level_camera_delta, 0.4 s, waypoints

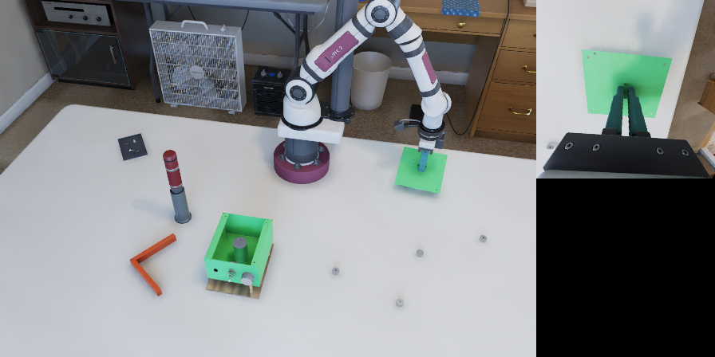R 411 971 1090, 6 99 16, 35 -17 92, 8. Camera 1787, -2 68 73, 100 3 0

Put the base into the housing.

R380450409495496502492
